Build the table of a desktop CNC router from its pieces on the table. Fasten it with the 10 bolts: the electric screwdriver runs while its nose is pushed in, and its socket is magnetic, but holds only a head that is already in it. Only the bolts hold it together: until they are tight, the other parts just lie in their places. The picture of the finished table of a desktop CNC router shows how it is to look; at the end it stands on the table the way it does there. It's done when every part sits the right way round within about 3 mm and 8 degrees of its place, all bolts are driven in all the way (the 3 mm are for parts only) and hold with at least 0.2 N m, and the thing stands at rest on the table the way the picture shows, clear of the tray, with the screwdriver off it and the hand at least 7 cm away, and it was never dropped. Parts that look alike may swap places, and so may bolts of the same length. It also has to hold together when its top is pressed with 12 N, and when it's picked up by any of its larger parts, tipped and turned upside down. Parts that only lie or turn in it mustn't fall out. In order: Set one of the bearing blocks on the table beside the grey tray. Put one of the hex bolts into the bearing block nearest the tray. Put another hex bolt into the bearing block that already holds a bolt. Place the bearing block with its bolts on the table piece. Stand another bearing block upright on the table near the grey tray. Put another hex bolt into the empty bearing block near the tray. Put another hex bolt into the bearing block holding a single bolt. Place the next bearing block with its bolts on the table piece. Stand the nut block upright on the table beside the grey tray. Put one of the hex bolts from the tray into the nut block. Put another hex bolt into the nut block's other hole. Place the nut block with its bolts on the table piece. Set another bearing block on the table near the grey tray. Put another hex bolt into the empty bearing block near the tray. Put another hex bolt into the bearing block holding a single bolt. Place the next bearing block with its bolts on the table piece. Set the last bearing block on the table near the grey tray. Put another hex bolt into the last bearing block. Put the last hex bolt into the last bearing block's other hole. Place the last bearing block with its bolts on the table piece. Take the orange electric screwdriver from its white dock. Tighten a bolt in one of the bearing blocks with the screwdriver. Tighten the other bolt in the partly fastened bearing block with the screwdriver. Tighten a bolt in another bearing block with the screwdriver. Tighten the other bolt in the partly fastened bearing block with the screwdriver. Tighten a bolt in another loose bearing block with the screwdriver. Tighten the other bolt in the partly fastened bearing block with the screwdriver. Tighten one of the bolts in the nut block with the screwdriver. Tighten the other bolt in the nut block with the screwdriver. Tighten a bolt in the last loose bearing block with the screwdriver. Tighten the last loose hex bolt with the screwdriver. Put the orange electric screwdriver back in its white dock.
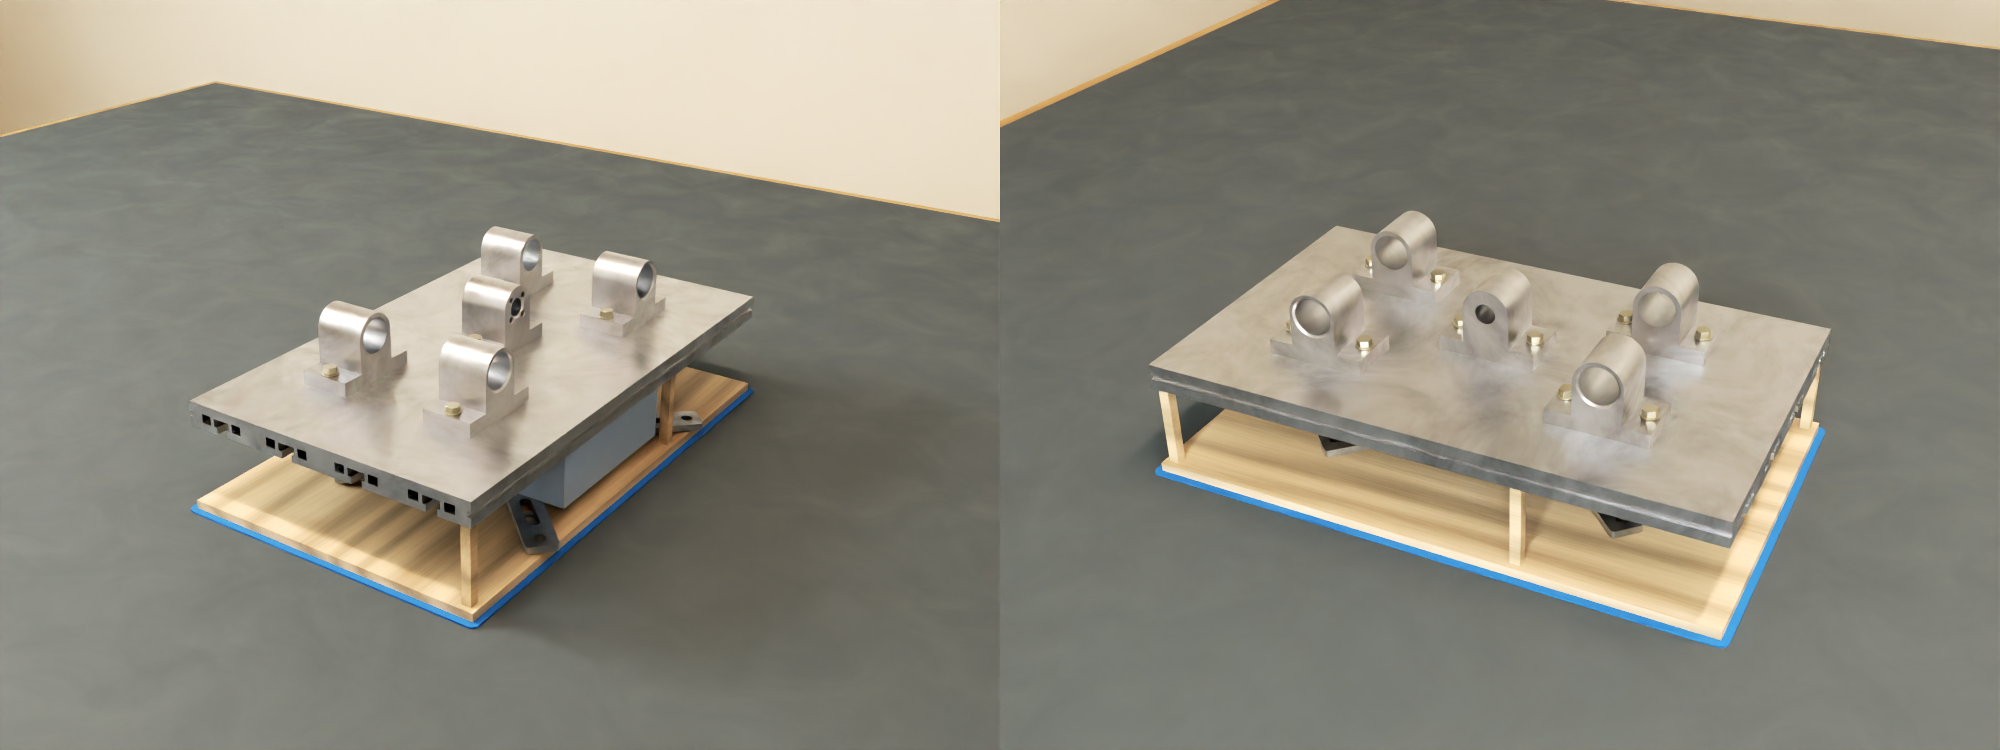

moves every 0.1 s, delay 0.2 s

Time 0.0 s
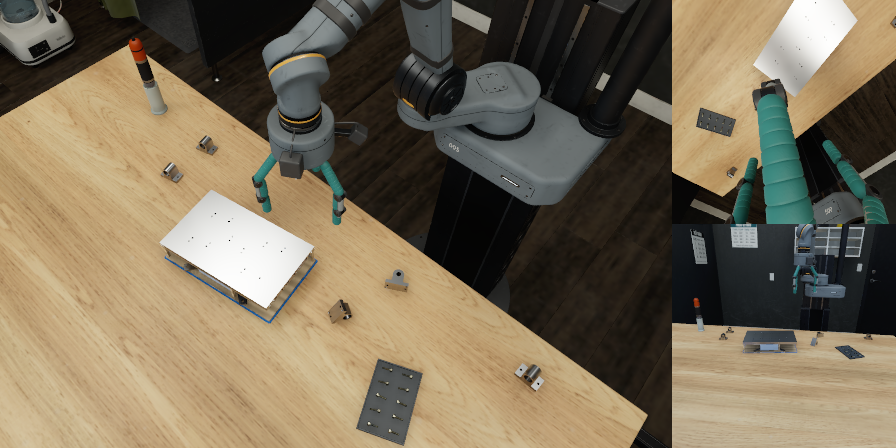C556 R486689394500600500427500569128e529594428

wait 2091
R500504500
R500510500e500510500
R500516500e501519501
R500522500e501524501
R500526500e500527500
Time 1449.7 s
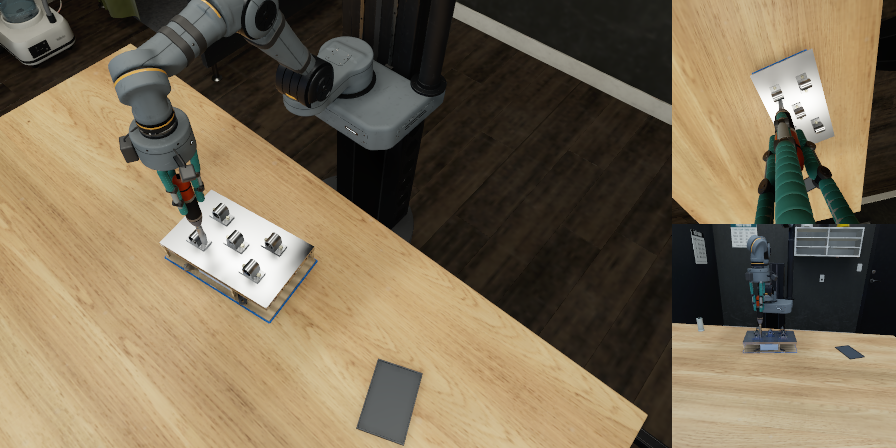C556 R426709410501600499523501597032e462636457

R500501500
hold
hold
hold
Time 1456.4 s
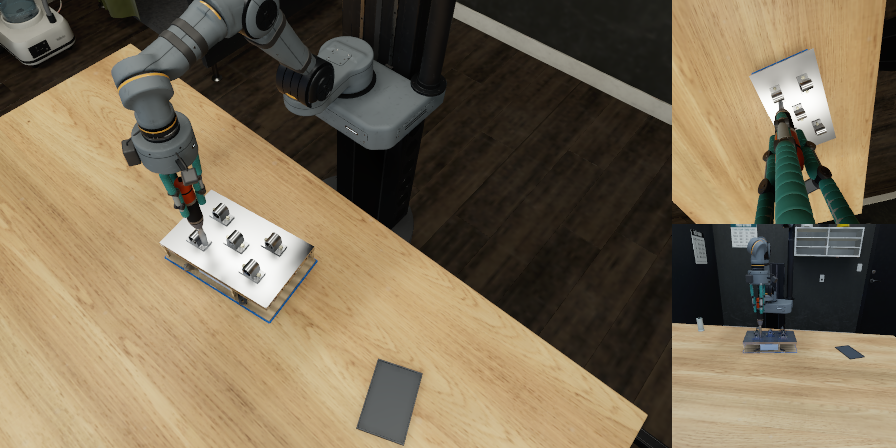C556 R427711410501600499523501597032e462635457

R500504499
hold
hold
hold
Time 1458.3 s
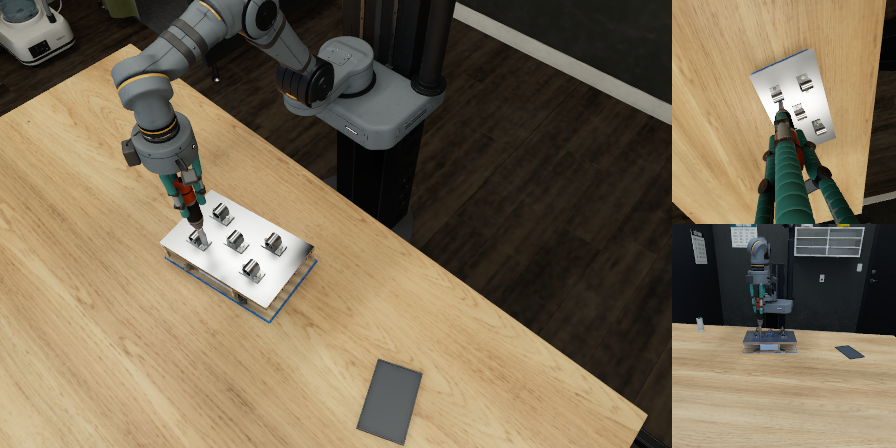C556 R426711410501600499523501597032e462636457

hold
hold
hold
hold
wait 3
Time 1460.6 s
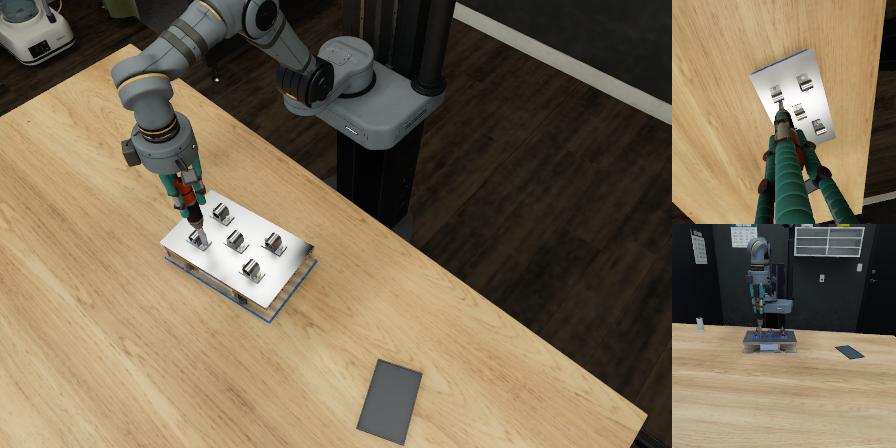C556 R426711410501600499523501597032e462636457

hold
hold
hold
hold
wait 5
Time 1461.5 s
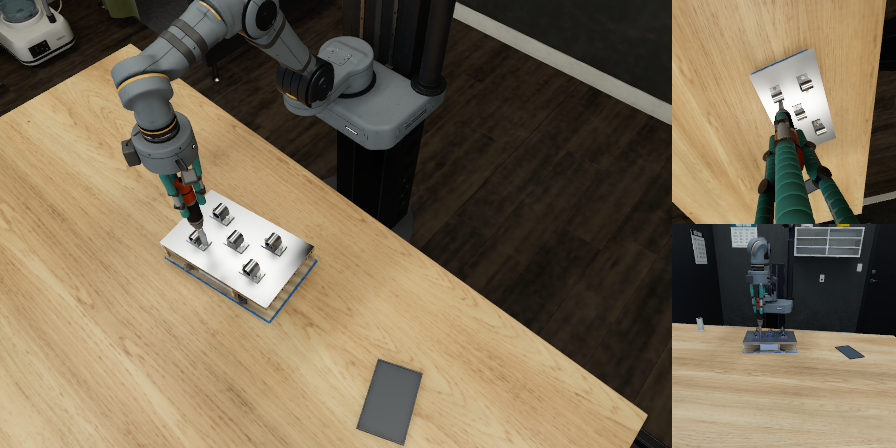C556 R426711410501600499523501597032e462636457

hold
hold
hold
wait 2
R500501500
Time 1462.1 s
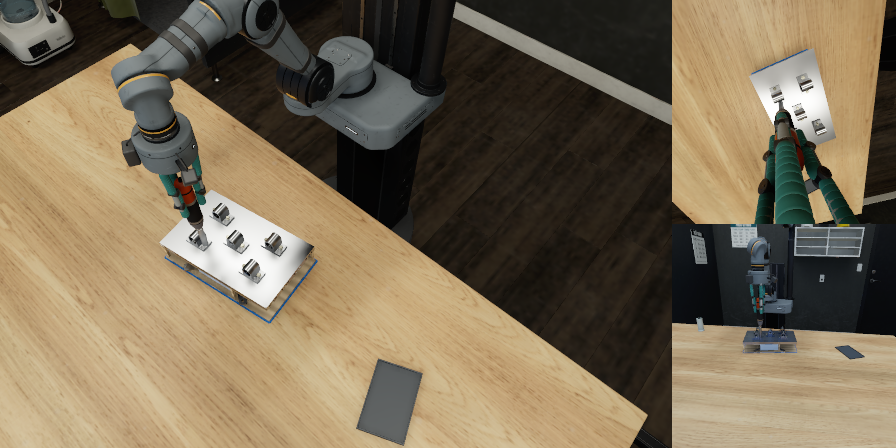C556 R426711410501600499523501597032e462636457

R500498500
R500495500
R500494500
R500489500
R501485501
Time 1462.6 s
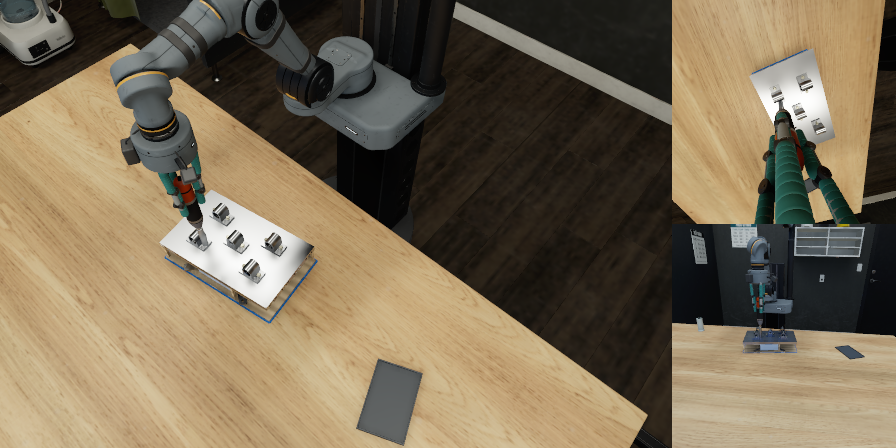C556 R426710410501600499523501597032e462636457

R500480500
R501475498
R510479493
R522489486
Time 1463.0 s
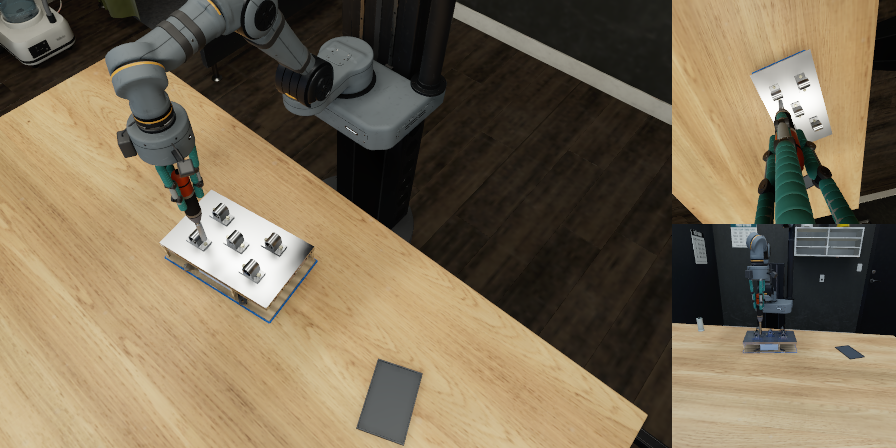C556 R426703410502600499523501597032e461636457

R530496480
R532498479
R530500481
R528501483
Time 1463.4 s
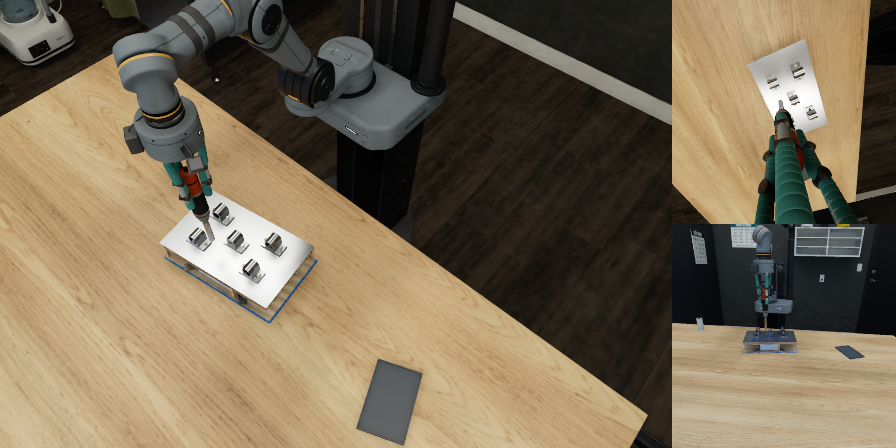C556 R436698403502600499523501597032e467636452

R523503486
R517504489
R510503494
hold
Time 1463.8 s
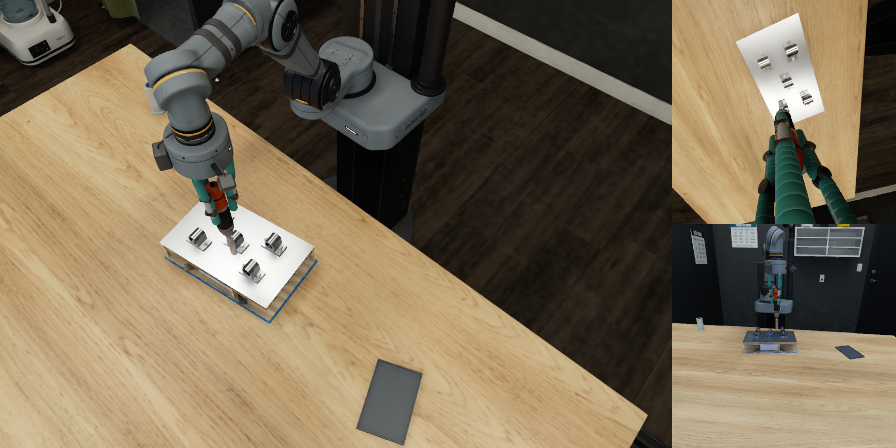C556 R446699397501600499523501597032e471637449

hold
hold
hold
hold
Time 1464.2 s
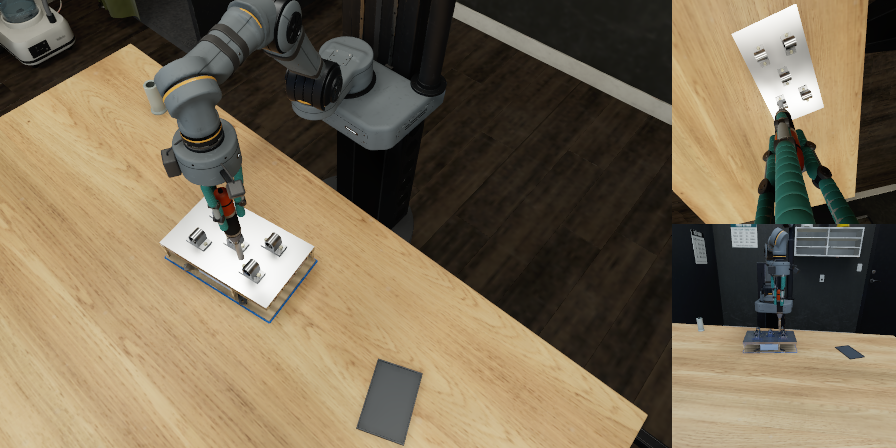C556 R449700395502600499523501597032e473637448

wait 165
R501500500
R501502500
R501504500
R500505500
R500507500
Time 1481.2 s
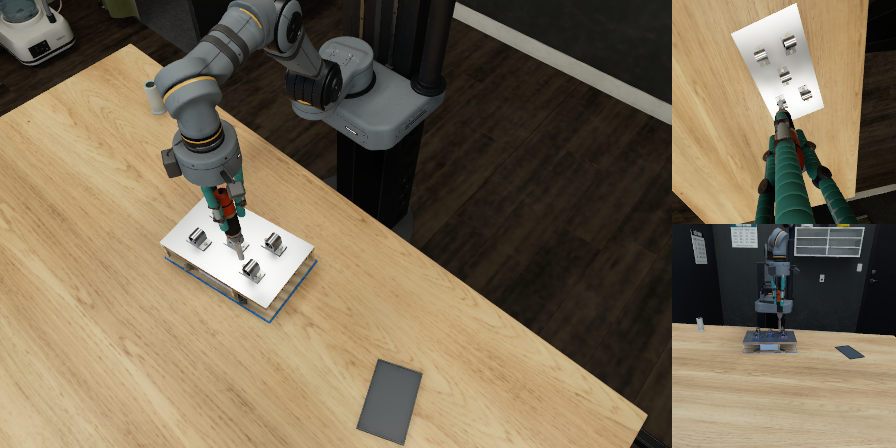C556 R449701395502600499523501597032e473637449

R500509500
R500509500
R501506500
R500504501
